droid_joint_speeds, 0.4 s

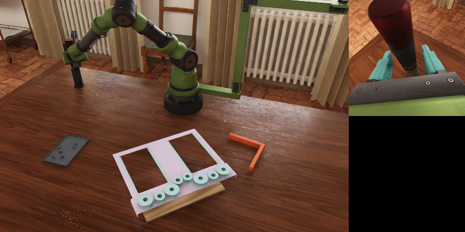R joints 34 42 -47 106 -69 32 -67, 17 -528 899, -58 -64 -50, -73 68 -1, 62. Camera 1028 359 1478, -76 -30 -58, -35 93 -1

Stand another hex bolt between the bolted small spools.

[-0.34, -0.31, 0.02, 0.22, 0.09, 0.19, 0.09, 0.34]
